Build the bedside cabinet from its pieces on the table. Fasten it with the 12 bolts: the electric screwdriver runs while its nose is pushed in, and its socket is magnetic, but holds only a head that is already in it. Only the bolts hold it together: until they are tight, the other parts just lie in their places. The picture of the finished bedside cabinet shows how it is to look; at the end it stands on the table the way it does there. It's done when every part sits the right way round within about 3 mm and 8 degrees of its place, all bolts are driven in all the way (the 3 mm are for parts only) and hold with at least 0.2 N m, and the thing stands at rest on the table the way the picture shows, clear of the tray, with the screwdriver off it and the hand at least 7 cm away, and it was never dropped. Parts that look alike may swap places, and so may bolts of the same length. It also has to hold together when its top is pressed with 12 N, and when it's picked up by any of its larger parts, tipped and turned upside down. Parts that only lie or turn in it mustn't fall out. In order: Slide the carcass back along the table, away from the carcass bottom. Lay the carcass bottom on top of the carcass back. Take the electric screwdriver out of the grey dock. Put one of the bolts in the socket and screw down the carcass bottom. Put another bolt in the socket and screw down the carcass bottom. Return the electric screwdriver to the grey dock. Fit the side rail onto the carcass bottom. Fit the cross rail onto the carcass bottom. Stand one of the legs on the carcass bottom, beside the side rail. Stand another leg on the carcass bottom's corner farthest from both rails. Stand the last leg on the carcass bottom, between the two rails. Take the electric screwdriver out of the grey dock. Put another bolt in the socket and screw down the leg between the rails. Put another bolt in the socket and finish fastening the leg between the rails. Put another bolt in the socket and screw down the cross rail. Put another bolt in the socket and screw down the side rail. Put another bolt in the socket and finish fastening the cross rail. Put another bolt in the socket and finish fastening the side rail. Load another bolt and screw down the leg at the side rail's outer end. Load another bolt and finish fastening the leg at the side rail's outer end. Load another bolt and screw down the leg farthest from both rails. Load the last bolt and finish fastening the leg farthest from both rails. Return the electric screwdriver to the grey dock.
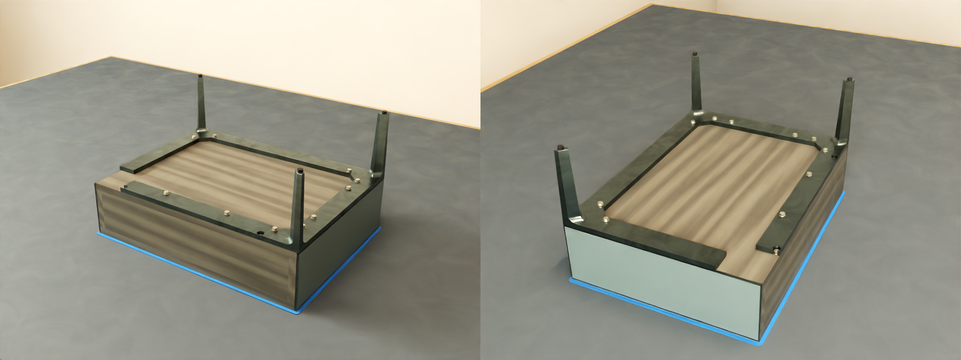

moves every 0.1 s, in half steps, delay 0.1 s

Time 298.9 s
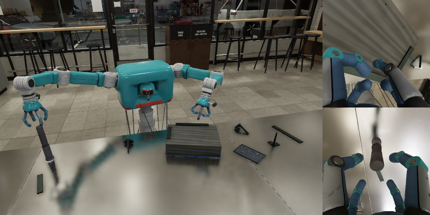C527 R331636491500600500580500439064t500461623i539500623m500539623r461500623e343597561 L552657527468588466484459410006t500500623i519500591m500481591r481500591e595623612

hold
hold
hold
hold
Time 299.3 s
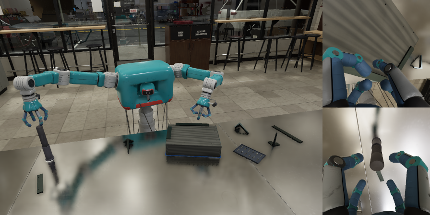C527 R331636491500600500580500439064t500461623i539500623m500539623r461500623e343597561 L552657527468588466484459410006t500500623i519500591m500481591r481500591e595623612

hold
hold
hold
hold
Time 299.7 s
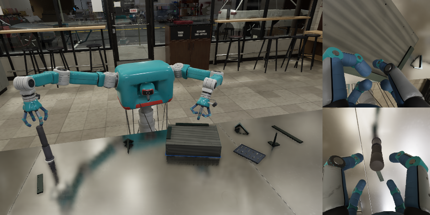C527 R331636491500600500580500439064t500461623i539500623m500539623r461500623e343597561 L552657527468588466484459410006t500500623i519500591m500481591r481500591e595623612

hold
hold
hold
hold
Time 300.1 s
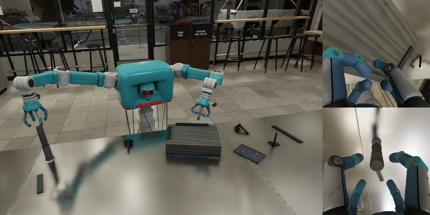C527 R331636491500600500580500439064t500461623i539500623m500539623r461500623e343597561 L552657527468588466484459410006t500500623i519500591m500481591r481500591e595623612

hold
hold
R499500502
R499508502
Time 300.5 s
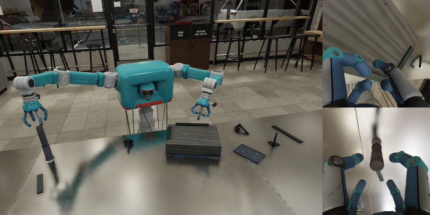C527 R331636491500600500580500439064t500461623i539500623m500539623r461500623e343597561 L552657527468588466484459410006t500500623i519500591m500481591r481500591e595623612

R502522501502500501500
R504540500
R505556498
R502564501
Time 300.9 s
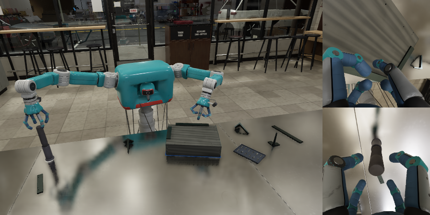C527 R331643490500600501580501439064t500461623i539500623m500539623r461500623e341599561 L552657527468588466484459410006t500500623i519500591m500481591r481500591e595623612

R500564504
R498552504
R499538502
R499524502
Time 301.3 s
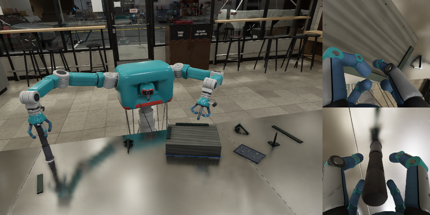C527 R331657491500600501579501439064t500461623i539500623m500539623r461500623e340602562 L552657527468588466484459410006t500500623i519500591m500481591r481500591e595623612

R499514502
hold
hold
hold
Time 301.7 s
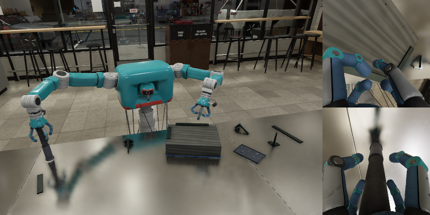C527 R331660491500600501580501439064t500461623i539500623m500539623r461500623e340602562 L552657527468588466484459410006t500500623i519500591m500481591r481500591e595623612

hold
hold
hold
hold
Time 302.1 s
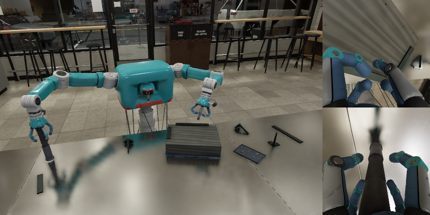C527 R331660491500600500580500439064t500461623i539500623m500539623r461500623e340602562 L552657527468588466484459410006t500500623i519500591m500481591r481500591e595623612

hold
R499498502
R500500500
R500502500
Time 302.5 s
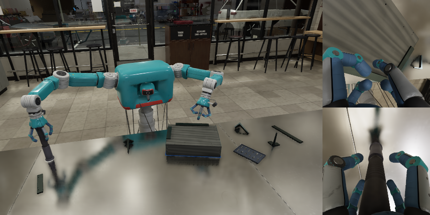C527 R331660491500600500580500439064t500461623i539500623m500539623r461500623e340602562 L552657527468588466484459410006t500500623i519500591m500481591r481500591e595623612

R499502502
R498502504
R498502504
R498502504
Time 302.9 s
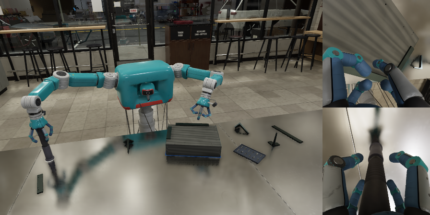C527 R331661491500600500580500439064t500461623i539500623m500539623r461500623e340603562 L552657527468588466484459410006t500500623i519500591m500481591r481500591e595623612

R499502502
R499502502
R500504500
R499498502
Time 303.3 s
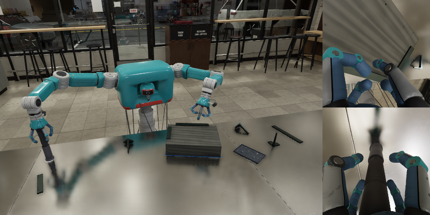C527 R331662491500600500580500439064t500461623i539500623m500539623r461500623e339603562 L552657527468588466484459410006t500500623i519500591m500481591r481500591e595623612

hold
hold
hold
hold
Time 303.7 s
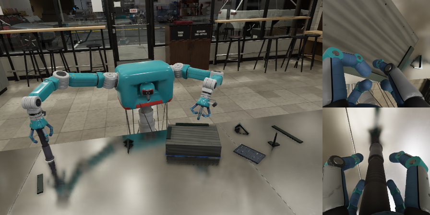C527 R331662491500600500580500439064t500461623i539500623m500539623r461500623e339603562 L552657527468588466484459410006t500500623i519500591m500481591r481500591e595623612

hold
hold
hold
hold
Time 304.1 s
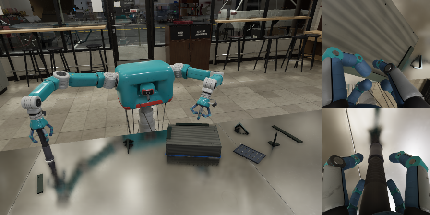C527 R331662491500600500580500439064t500461623i539500623m500539623r461500623e339603562 L552657527468588466484459410006t500500623i519500591m500481591r481500591e595623612

hold
R500498500t500505500i495500500m500495500r505500500
hold
Rt500505500i495500500m500495500r505500500
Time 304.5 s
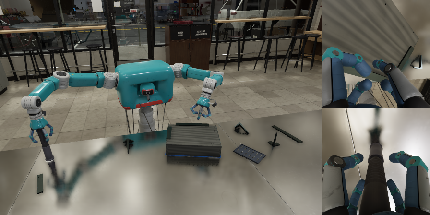C527 R331662491500600500580500439060t500463623i537500623m500537623r463500623e340603562 L552657527468588466484459410006t500500623i519500591m500481591r481500591e595623612

Rt500505500i495500500m500495500r506500500
Rt500505500i495500500m500495500r506500500
Rt500505500i495500500m500495500r506500500
Rt500505500i495500500m500495500r506500500
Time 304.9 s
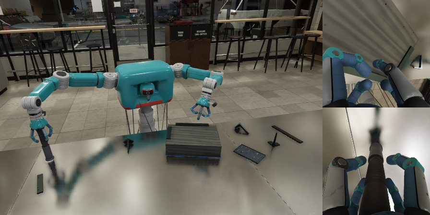C527 R331662491500600500580500439048t500470623i531500623m500531623r470500623e340603562 L552657527468588466484459410006t500500623i519500591m500481591r481500591e595623612

Rt500505500i495500500m500495500r506500500
Rt500505500i495500500m500495500r506500500
Rt500505500i495500500m500495500r506500500
Rt500505500i495500500m500495500r506500500
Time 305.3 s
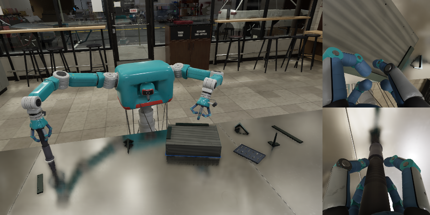C527 R331662491500600500580500439037t500476623i526500623m500526623r475500624e340603562 L552657527468588466484459410006t500500623i519500591m500481591r481500591e595623612

Rt500505500i495500500m500495500r501500499
Rt500505500i495500500m500495500
Rt500501500i495500500m500499500
Rt500499500i495500500
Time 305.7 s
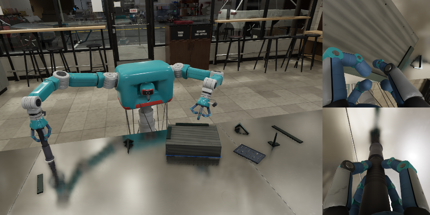C527 R331662491500600500580500439029t500480624i520500623m500523624r476500623e340603562 L552657527468588466484459410006t500500623i519500591m500481591r481500591e595623612

Ri495500500m500500499
Rt500511496i488500494m500485494r514500495
Rt500521489i474500483m500471484r528500485
Rt500528482i464500471m500461472r538500474
Ri465500472
Rt500526483i466500473m500463473
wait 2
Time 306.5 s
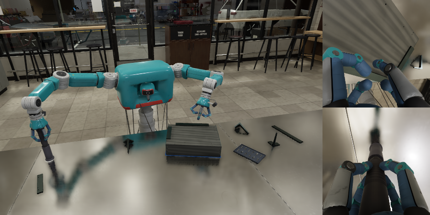C527 R331662491500600500580500439025t500482623i517500622m500521623r478500623e340603562 L552657527468588466484459410006t500500623i519500591m500481591r481500591e595623612

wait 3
Ri466500474
hold
hold
R499494502
R499486502
R499472502
R499450502
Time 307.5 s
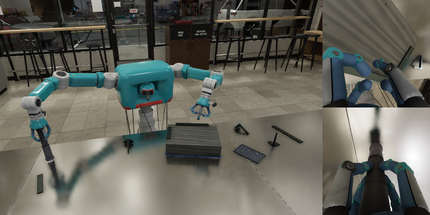C527 R331662491500600501580501439025t500482623i517500623m500521623r478500623e340603562 L551657527468588466484459410006t500500623i519500591m500481591r481500591e595623612

R502432501
R501422503
R501420503
R499424502
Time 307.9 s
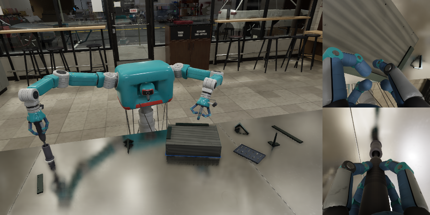C527 R331647491500600500580500439025t500482623i517500623m500521623r478500623e341600562 L551657527468588466484459410006t500500623i519500591m500481591r481500591e595623612

R500430500
R500448500m501463473
R501468503m501463473
R501484503
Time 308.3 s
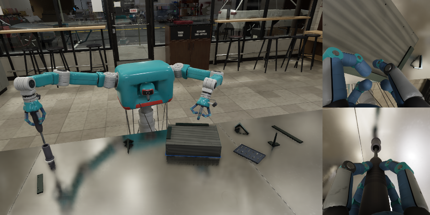C527 R331636490500600500580500439025t500482623i517500623m500521623r478500623e343598560 L552657527468588466484459410006t500500623i519500591m500481591r481500591e595623612

Rm501463473
Rm501463473
hold
Rr536501474
Rr536501474
Rm501463472r536501474
Ri466501475m501463473
Ri466501475m501463473
Ri466501475m501463473
Ri467501475m501463472r536501474
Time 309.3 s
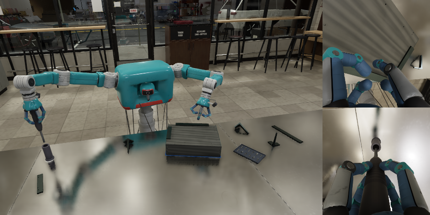C527 R331634490500600501580500439025t500482623i517500623m500521623r478500623e343598560 L551657527468588466484459410006t500500623i519500591m500481591r481500591e595623612

Ri467501475m501463472r536501474
Ri467501475m501463472r536501474
Ri467501475m501463472r536501474
Ri467501475m501463472r536501474
Ri467501475m501463472r536501474
Ri467501475m501463472r536501474
Ri467501475m501463472r536501474
Ri467501475m501463472r536501474
Ri467501475m501463472r536501474
Ri467501475m501463472r536501474
Ri467501475m501463472r536501474
Ri467501475m501463472r536501474
Ri467501475m501463472r536501474
Ri467501476m501463472r536501474
Ri467501476m501463472r536501474
Ri467501476m502463472r536501474
Ri467501476m502463472r536501474
Ri467501476m502463472r536501474
Ri467501476m502463472r536501474
Ri467501476m502463472r536501474
Ri467501476m502463472r536501474
Ri467501476m502463472r536501474
Ri467501476m502463472r536501474
Ri467501476m502463472r536501474
Ri467501476m502463472r536501474
Ri467501476m502463472r536501474
Ri467501476m502463472r536501474
Ri467502476m502463472r536501474
Ri467502476m502463472r536501474
Ri467502476m502463472r536501474
Ri467502477m502463472r536502474
Ri467502477m502463472r536502474
Ri467502477m502463472r536502474
Ri467502476m502463472r536502474
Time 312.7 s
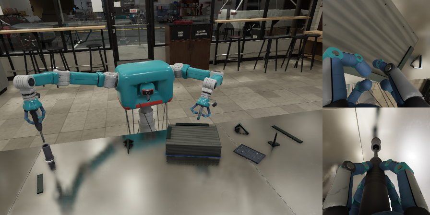C527 R331634490500600501580500439025t500482623i517500623m500520623r478500623e343598560 L551657527468588466484459410006t500500623i519500591m500481591r481500591e595623612

Ri467502476m502463472r536502474
Ri467502476m502462472r536502474
Ri467502477m502462472r536502474
Ri467502477m502462472r536502474
Ri467502477m502463472r536502474
Ri467502476m502462472r536502474
Ri467502476m502462472r536502474
Ri467502477m502462472r536502474
Ri467502477m502462472r536502474
Ri467502477m502462472r536502474
Ri467502477m502462472r536502474
Ri467502476m502462471r536502474
Ri467502476m502462471r536502474
Ri467502476m502462471r536502474
Ri467502476m502462471r536502474
Ri467502476m502462471r536502474
Rt501526483i467502476m502462471r536502474
Rt501526483i467502476m502462471r536502474
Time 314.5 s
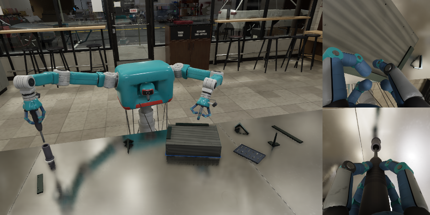C527 R331634490500600501580500439025t500482623i517500623m500520623r478500623e343598560 L551657527468588466484459410006t500500623i519500591m500481591r481500591e595623612

Rt501526483i467502476m503462471r536502474
Rt501526483i467502476m503462471r536502474
Rt501526483i467502476m503462471r536502474
Rt501526483i467502476m503462471r536502474
Rt501526483i467502476m503462471r536502474
Rt501526483i467502476m503462471r536502474
Rt501526483i467502476m503462471r536502474
Rt501526483i467502476m503462471r536502474
Rt501526483i467502476m503462471r536502474
Rt501526483i467502476m503462471r536502474
Rt501526483i467502476m503462471r536502474
Rt501526483i467502476m503462471r536502474
Rt501526483i467502476m503462471r536502474
Rt501526483i467502476m503462471r536502474
Rt501526483i467502476m503462471r536502474
Rt501526483i467502476m503462471r536502474
Rt501526483i467502477m503462471r536502474
Rt501526483i467502477m503462471r536502474
Rt501526483i467502476m503462470r536502474
Rt501526483i467502476m503462470r536502474
